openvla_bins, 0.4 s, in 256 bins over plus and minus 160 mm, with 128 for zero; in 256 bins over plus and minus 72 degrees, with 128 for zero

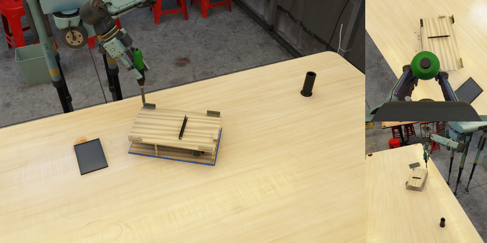R -150 -178 1244, 55 71 44, -30 66 -68, 30. Base. Camera 1713, -3 -73 -68

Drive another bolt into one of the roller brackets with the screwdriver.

127 133 132 128 128 128 3 128 128 128
